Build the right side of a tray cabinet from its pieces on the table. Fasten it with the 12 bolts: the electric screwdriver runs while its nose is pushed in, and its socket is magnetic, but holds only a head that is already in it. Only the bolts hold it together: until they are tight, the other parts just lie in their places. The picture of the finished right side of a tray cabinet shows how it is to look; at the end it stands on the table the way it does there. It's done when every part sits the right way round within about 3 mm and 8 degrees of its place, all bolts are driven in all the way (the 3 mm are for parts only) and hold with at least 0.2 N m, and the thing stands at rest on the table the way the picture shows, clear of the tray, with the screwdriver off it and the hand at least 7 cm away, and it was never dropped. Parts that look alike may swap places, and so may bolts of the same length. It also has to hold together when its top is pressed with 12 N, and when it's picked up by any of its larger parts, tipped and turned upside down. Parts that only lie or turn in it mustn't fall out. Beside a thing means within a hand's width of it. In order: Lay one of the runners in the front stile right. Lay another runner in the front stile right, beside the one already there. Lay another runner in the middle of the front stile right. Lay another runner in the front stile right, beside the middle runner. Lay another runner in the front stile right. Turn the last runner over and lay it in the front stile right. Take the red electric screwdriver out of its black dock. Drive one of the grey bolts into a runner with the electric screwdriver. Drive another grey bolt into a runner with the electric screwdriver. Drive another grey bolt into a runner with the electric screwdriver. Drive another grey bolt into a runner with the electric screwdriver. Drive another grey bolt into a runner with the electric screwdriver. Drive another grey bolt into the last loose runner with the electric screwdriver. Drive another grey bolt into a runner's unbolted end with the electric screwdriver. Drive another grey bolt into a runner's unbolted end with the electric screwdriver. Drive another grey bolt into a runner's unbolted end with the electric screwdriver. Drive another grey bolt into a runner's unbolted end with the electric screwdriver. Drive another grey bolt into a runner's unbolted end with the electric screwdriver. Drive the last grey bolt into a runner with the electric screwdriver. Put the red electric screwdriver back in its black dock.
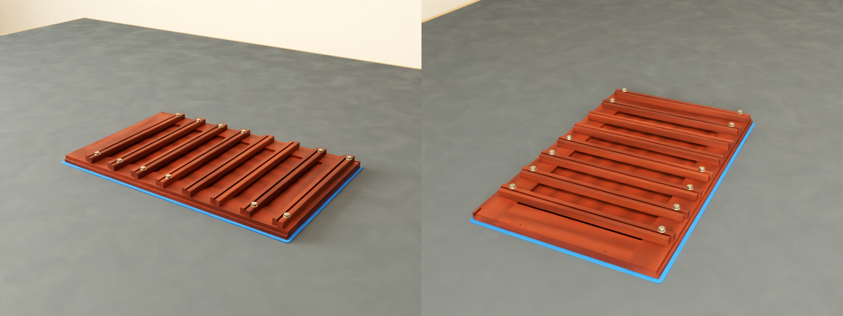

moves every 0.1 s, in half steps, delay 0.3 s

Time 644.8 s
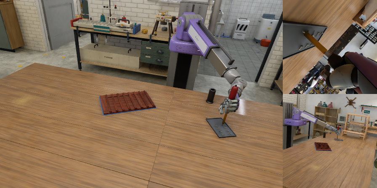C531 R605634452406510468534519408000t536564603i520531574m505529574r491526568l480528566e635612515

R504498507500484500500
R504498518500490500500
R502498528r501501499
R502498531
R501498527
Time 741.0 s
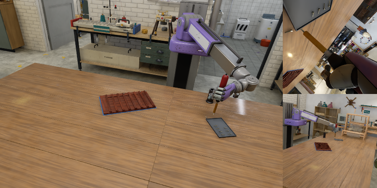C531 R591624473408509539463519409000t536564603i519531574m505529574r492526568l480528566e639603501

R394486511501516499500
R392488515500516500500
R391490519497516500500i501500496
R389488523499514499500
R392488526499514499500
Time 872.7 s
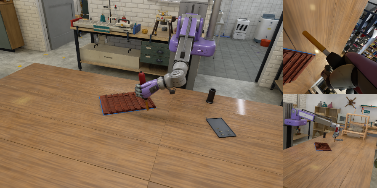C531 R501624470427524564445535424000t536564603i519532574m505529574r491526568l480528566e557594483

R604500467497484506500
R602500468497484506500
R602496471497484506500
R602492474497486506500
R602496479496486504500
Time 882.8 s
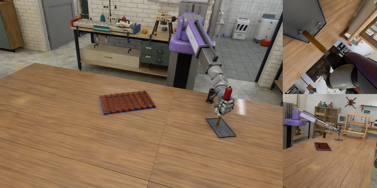C531 R597631439425511435566521427000t536564603i519531573m505529574r491526569l480528566e614608515

R491496517501542499500
R490494515500542500500
R488496514500540500500l501501486
R490498513500540500500
R491502511501532499500
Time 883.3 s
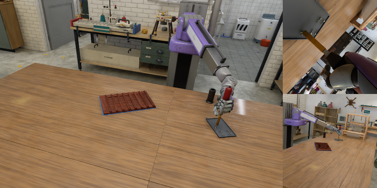C531 R595632444409511460542521411000t536564603i519531574m505529574r492526568l480528566e623608511

R494508506501520499500
R497510503l502501486
R500508500
R500504500499498499500
R500502500499494499500
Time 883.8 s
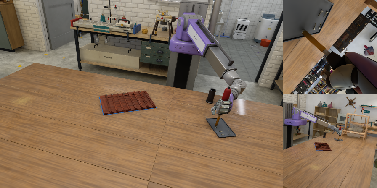C531 R592633447401510487515521403000t536564603i519531574m505529574r492526568l480528566e631610503

R499498499500486500500
R496498496500476500500
R496498493500470500500
R496496493500468500500
R499496493499470501500
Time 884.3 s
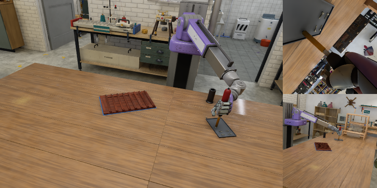C531 R593634447402511483519521404000t536564603i519531574m505529574r492526568l480528566e630610504

R500496492499468501500
R500496492500468500500l503502486
R499496493500468500500
R502496493499468499500
R502496493499468499500
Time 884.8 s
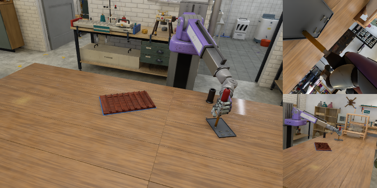C531 R593634443409511459542521412000t536564603i519531574m505529574r492526568l480528566e621610511

R502496490500470497500l502501487
R499496487501474499500
R498496480501480499500
R498498472
R496498465
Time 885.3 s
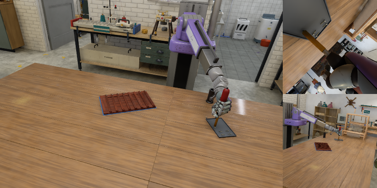C531 R594634440424511435565520427000t536564603i519531574m505529574r492526568l480528566e610610515

R496496459
R496496459l502501487
R499496465
R501496472
R502496479
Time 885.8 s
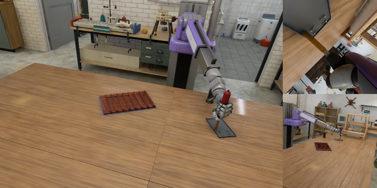C531 R594634432429511431570521432000t536564603i519531574m505529574r492526568l480528566e608610509

R502496484
R503496489
R502494493
R500494497
R500492500
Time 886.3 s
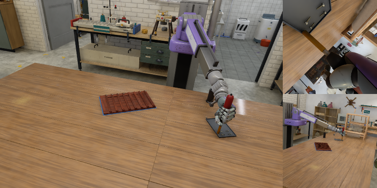C531 R594634424429511431570521431000t536564603i519531574m505529574r492526568l480528566e608610501

R500490503
R503486506
R508488509
R511490509
hold
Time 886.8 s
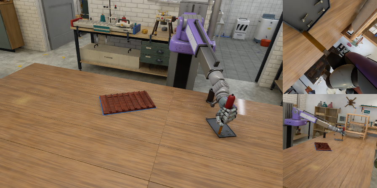C531 R595632423429511431570521431000t536564603i519531574m505529574r492526568l480528566e609609500

R501496504
hold
Rl501501488
hold
hold
Ri500499496
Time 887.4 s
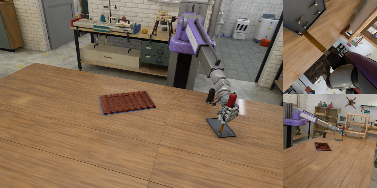C531 R597631424429511431570521432000t536564603i519531574m505529574r492526568l480528566e610608501

Rl502502487
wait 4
R497498503500502500500
R494498508500510500500i501499497
R491500514500520500500
R491500520501530499500
R490502521501534499500
R488500522501536499500l502501486
R487502521500534500500
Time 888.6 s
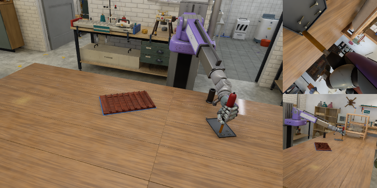C531 R595631426423510437564521426000t536564603i519531573m505529574r492526568l480528566e614609501

R490504518500528500500
R493508513501520499500
R496508507
R499508504
R500504503l501501486
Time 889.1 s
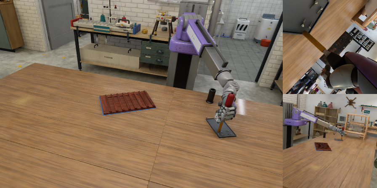C531 R592633431409510459542521412000t536564603i519531573m505529574r492526568l480528566e622611499

R500500503i501500497
R500498503
hold
Rl502501486
hold
hold
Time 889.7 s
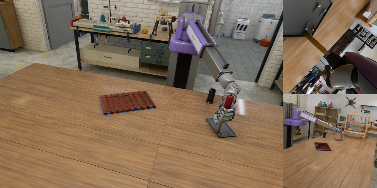C531 R592635432408511462540521411000t536564603i520532574m505529574r492526568l480528566e622612498

Ri502499497
Rr500500499
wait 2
Ri501499496
R497494500l502501485
R496492499
R494490497
R496490496i500499496
R497492494499500499500
R497494491
R499496493
R499494496
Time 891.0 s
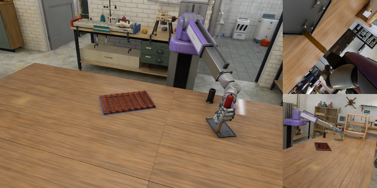C531 R592634431408511462539521411000t536564603i519532573m505529574r492526568l480528566e622611497

R499490499
R499486499r500500498
R499486496t498502499
R500486492
R500488489t498501499
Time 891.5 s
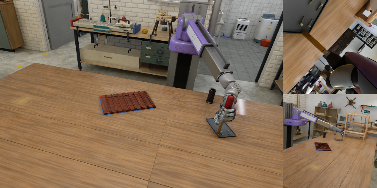C531 R591633429408511462540521411000t536564603i519532573m505529574r492526568l480528566e622610496

R499490487
R497494491t498502499
R499496496
R499496499
R497494500t499501500
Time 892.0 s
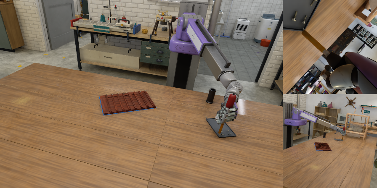C531 R592631427408511462540521411000t536564602i519532573m505529574r492526568l480528566e622608494

R497492500i501498497
R497490497l502501485
R497490494
R496492493i501499497
hold
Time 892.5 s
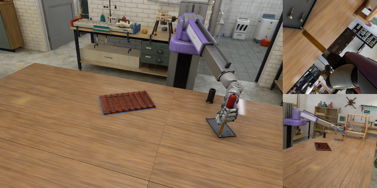C531 R591630425408511462540520410000t536564602i519531574m505529574r492526568l480528566e622608492

R499496499
hold
hold
hold
hold
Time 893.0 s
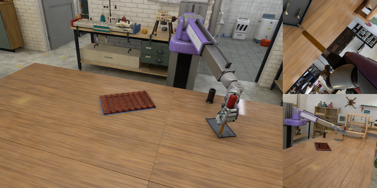C531 R591629424408511462539520410000t536564603i519531574m505529574r492526568l480528566e621607491

hold
Ri501500497
hold
Rr500499499
hold
R499496504501504499500
R498496507501510499500
R500498508500516500500
R501498513499522499500
R501496516499526499500l503501485
R501494516501526499500r500500498
R501496513501526499500
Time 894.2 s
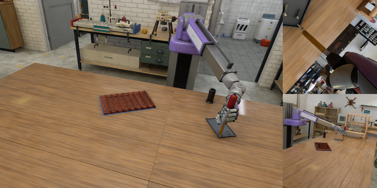C531 R591630425405510471531520407000t536564603i519532574m505529574r492526568l480528566e625608489

R500496511501522499500l502501485
R500496508499516499500r499501499
hold
hold
R500496503501500499500i501499496l502501486
